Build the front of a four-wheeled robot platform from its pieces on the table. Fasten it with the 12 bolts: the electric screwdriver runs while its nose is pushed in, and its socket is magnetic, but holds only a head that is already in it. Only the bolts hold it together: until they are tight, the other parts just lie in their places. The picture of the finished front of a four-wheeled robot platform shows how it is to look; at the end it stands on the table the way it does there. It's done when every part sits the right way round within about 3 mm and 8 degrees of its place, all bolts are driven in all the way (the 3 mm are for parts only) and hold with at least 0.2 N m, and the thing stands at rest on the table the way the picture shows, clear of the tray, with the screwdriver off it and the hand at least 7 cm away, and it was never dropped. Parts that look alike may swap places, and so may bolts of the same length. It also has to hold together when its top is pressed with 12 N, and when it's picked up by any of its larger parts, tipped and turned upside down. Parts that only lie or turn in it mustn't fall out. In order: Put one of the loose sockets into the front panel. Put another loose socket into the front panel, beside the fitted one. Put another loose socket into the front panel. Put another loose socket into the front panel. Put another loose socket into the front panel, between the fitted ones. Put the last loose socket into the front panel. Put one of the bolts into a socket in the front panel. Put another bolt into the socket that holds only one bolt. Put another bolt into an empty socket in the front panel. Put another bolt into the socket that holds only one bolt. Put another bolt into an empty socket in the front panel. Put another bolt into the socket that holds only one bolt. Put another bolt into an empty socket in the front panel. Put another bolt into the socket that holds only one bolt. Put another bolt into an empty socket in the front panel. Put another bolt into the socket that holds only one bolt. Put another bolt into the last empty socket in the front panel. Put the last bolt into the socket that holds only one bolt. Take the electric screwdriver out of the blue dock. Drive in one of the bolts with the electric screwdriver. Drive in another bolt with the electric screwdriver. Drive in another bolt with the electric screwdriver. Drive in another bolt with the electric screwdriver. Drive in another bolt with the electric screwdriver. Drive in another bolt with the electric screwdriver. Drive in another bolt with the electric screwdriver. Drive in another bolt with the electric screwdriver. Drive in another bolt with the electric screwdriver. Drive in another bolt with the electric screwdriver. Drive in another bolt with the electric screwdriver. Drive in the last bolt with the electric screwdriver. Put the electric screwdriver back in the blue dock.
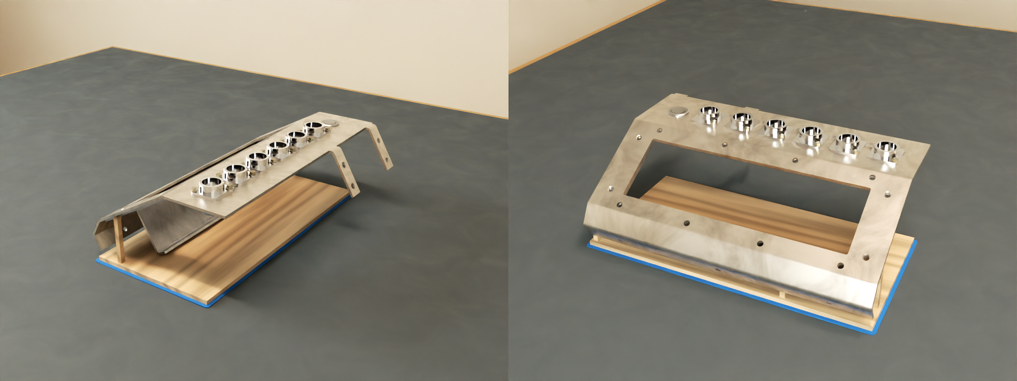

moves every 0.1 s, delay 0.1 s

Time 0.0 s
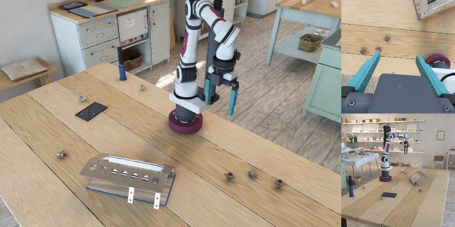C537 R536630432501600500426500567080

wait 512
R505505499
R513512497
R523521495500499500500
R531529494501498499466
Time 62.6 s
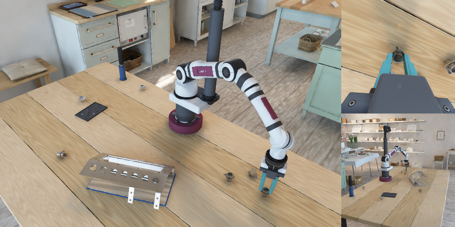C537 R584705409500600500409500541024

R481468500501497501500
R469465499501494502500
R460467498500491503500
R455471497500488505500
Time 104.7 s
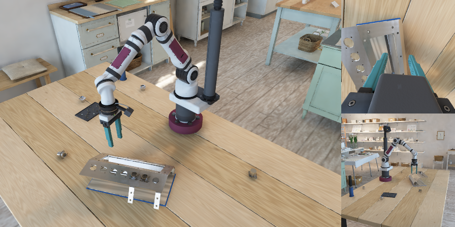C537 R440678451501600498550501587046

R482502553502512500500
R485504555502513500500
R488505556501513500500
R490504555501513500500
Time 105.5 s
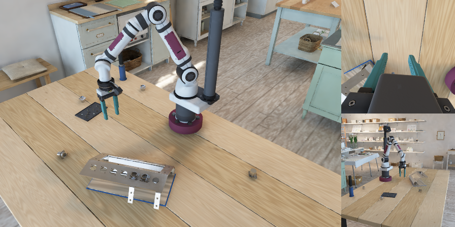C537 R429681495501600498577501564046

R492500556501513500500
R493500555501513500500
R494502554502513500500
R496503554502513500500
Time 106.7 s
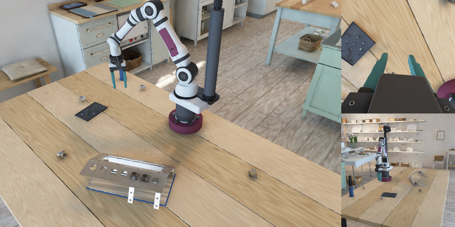C537 R430685564500600498599500514046

R523509551501513500500
R528510547502512500500
R530511544502511499500
R532512542501510499500
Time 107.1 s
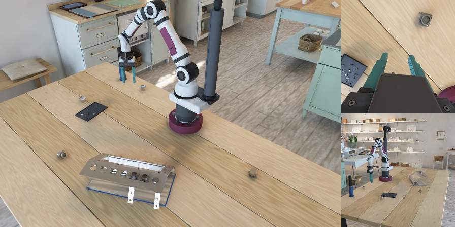C537 R440689584499600498600501497046

R531514539501508499500
R527516534501505500500
R521518527501503500500
R513520517
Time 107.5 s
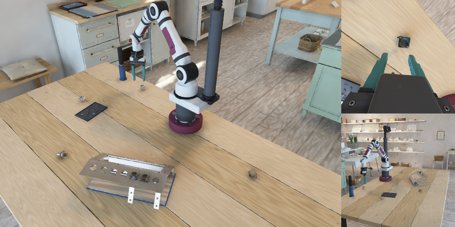C537 R451696598499600498599501489046

R507518508
R503510503
hold
hold
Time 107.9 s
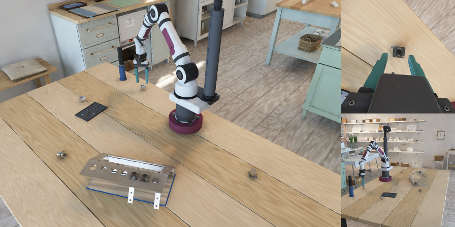C537 R453700600499600499599501488046

hold
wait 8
R500503500
R501508499500500499500
R502512499
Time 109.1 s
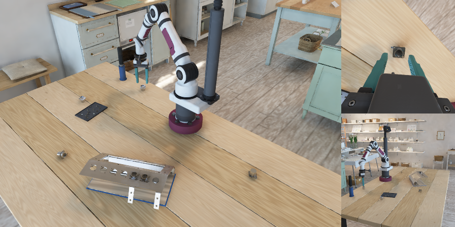C537 R453701600499600499599500488046

R502512499
R501510499
R500507499
R500505500
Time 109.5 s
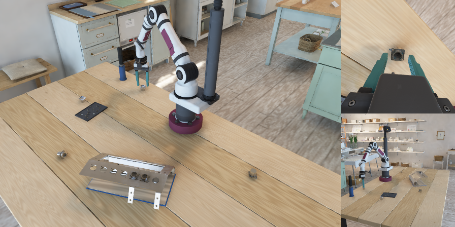C537 R454706599500600499599500488046

R500503500
hold
hold
R500500500500500500470
hold
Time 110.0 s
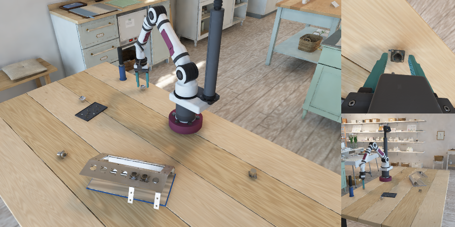C537 R454707599500600499599500488046

hold
hold
hold
hold
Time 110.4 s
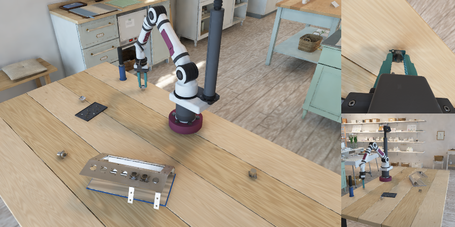C537 R454707599500600499599500488024

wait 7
R499499499
R498491497
R495480494
R488473484501497500500
R480471474501494499500
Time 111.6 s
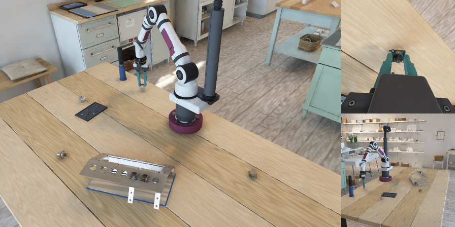C537 R452701597500600499599500488024

R473473466501488499500
R469476462501484500500
R468479459501479500500
R469481458502476500500
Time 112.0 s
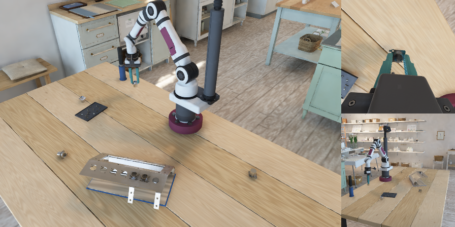C537 R441691583501600503600499507024

R472482456502474500500
R475483454502473500500
R479485451502473499500
R483487450502473499500
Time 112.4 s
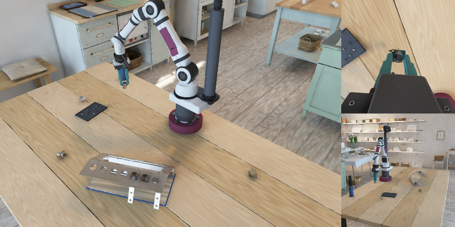C537 R430683564500600507590497542024

R486489448502473500500
R489490447502473500500
R492491445502473499500
R495491444502473499500
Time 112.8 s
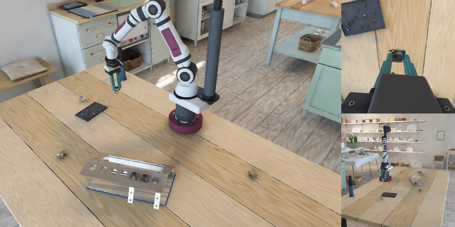C537 R425679543497599512568493573024

R498493444502473499500
R500496445502473499500
R500497446502473499500
R500497447502473499500
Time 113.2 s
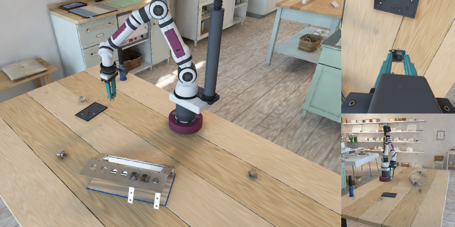C537 R425676520493599515536488593024

R500497445502473499500
R500496444502473499500
R501496445502473499500
R501495446502473499500
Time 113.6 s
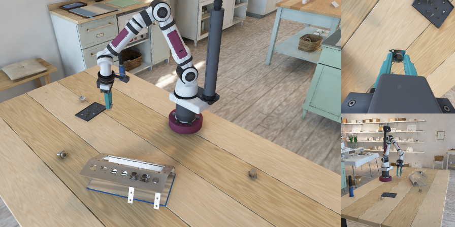C537 R425675498488598517499483599024

R502496445502472499500
R504496444502472499500
R507497442502473499500
R508497441502473499500
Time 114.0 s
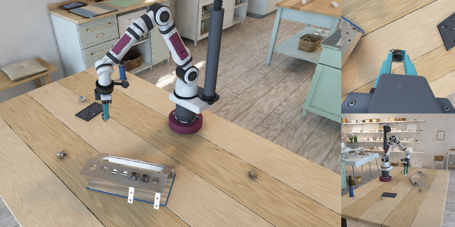C537 R427673475483597516461479590024

R509498442502473499500
R510498444501473499500
R514498445502473499500
R517498446502473499500
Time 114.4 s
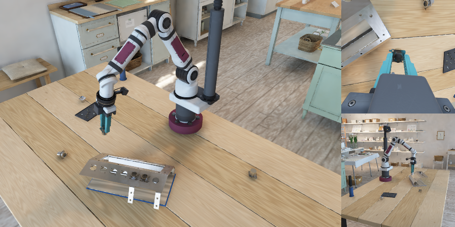C537 R431672452479597512431476568024

R519498447502473499500
R519499449502475499500
R517501450501478500500
R515504453501483500500
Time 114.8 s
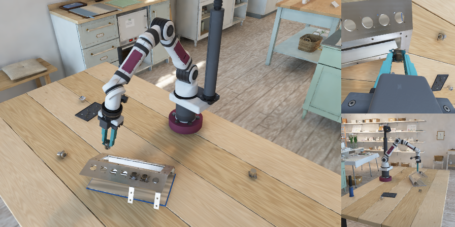C537 R439671431476597509411475538024

R513507458500489499500
R511510466500494499500
R507513478499497500500
R502515489499498500500
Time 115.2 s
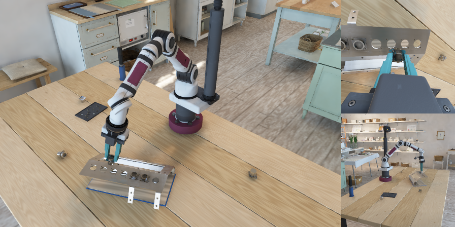C537 R445674415476597507406475525024

R500511496
hold
hold
hold
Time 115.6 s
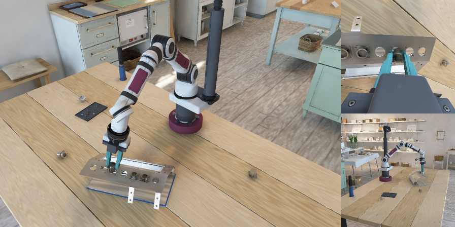C537 R445678414476597506406475524024

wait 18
R501501500501500502500
R501503500502500504500
R501504500502500504500
R501504500
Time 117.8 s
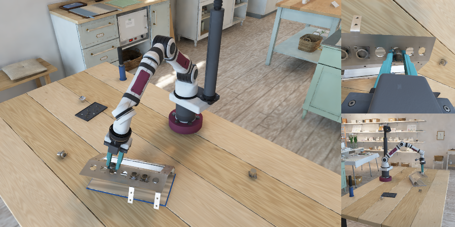C537 R445679414472596508407471523024

R501503500
R501502500
R501501500
R501501500
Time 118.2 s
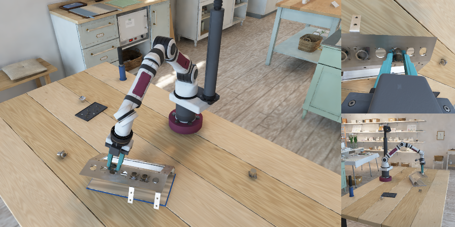C537 R446680414472596508407471523024

R501501500499500499500
R500501500499500498500
R499500500499500495500
R499501500499500493500
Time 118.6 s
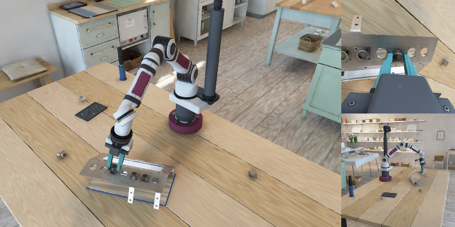C537 R446680414475597507406474524024

R498501500498500492500
R498501501497500491500
R498502501497500490500
R497503501497500491500
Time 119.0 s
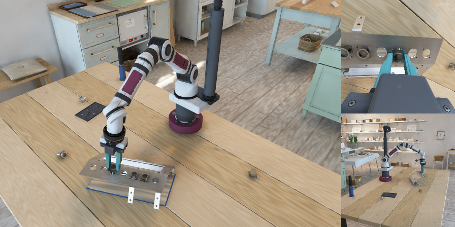C537 R445681414488599503404488524024

R498504501498500493500
R499504501499500495500
R499505501
R499506500
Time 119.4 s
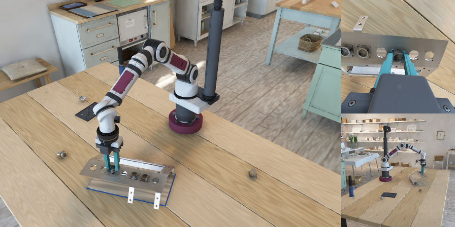C537 R444683414496600501403496524024

R499506500500500500500
R499504500
R499503499
R499503499
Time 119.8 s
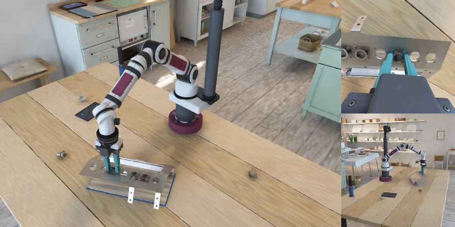C537 R444685414497600502403497524024

R499503500
R499503500
hold
hold
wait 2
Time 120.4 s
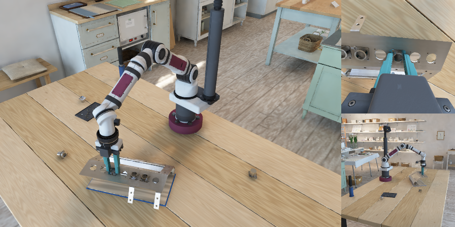C537 R444685414497600501403497524024

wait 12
R499503500500500501514
R500502500500500501504
R500501500
hold
hold
hold
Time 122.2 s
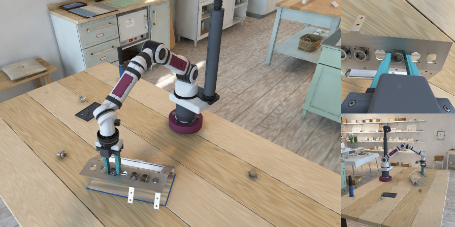C537 R445686414497600501403496524028

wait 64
R498499500
R498495500
R498490501
R497484503
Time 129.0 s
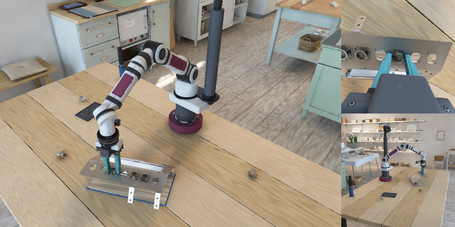C537 R444684414496600501403496524028

R493480506501499500500
R483481514504495501500
R473485522507489503518
R465492527512482505500
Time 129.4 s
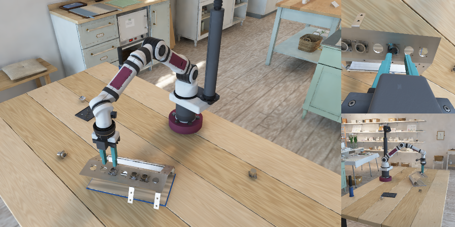C537 R439677418495600504402494519028

R460497530515477507500
R458501532517474507500
R457504533518473508500
R454506533518473508500
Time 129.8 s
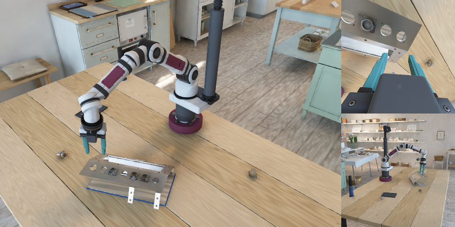C537 R423676430483596520402486484046

R453508533518473508500
R455511532518473509500
R459517530518472509500
R461523526518472508500
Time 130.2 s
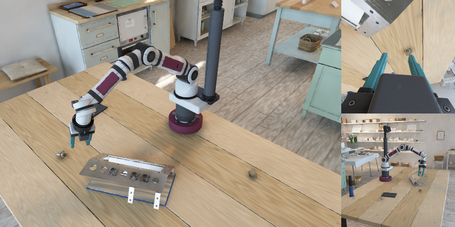C537 R404680444462587532418484445046

R463529522517473508500
R468532518516474508500
R473532515515476507500
R479531510511481506500
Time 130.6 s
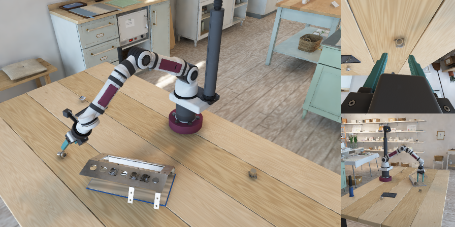C537 R389692453441574533445494417046

R484529507507487504500
R489525505504493502500
R493519503
R496511502
